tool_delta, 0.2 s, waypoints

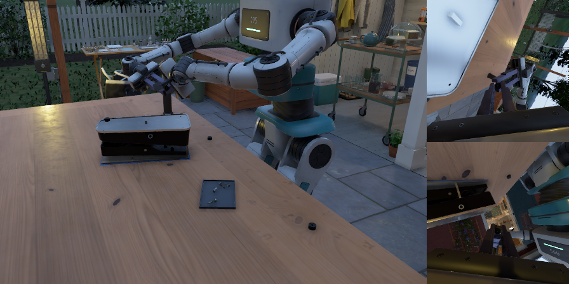R -176 330 1307, 66 20 -72, 72 -45 53, 17. L -167 318 1284, -33 43 84, -60 -78 16, 17. Base. Camera 1282, 0 38 92, 100 0 0

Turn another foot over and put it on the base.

R500500500500500500513 L500500500500500500483 B500500500
